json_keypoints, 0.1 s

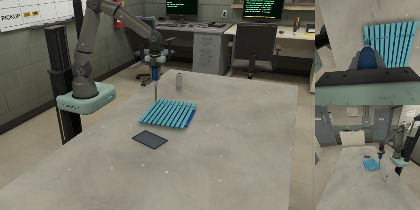R 452 143 187, 0 0 -100, 99 12 0, 33. Base. Camera 1155 -1228 725, -41 81 -42, 90 44 -2
{"arm": {"points": [451.8, 142.9, 307.1, 425.0, 140.0, 187.2, 478.1, 146.4, 187.1]}, "base": [0.0, 0.0, 0.000]}

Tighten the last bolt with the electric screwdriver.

{"arm": {"points": [452.0, 142.7, 308.1, 430.4, 140.6, 188.2, 472.7, 145.7, 188.1]}}
